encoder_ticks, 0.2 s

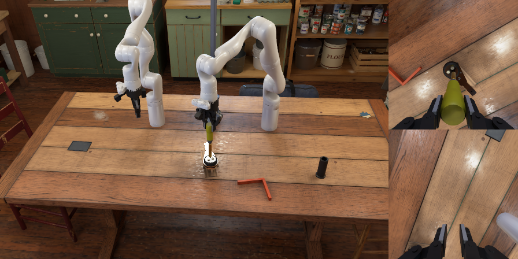R joints -17 3 -15 107 0 70 -65, 370 -340 1051, 0 1 -100, -92 -38 0, 20. L joints 30 28 -15 75 8 78 -15, 449 18 1043, 1 1 -100, -50 -87 -1, 34. Camera 1814 136 2060, -79 -11 -60, -11 99 -4
1849,2078,1872,3269,2051,2847,1303,20,2388,2367,1875,2904,2138,2931,1877,34

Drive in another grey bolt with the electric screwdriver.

1850,2078,1872,3269,2052,2847,1303,20,2386,2368,1876,2916,2139,2916,1878,20
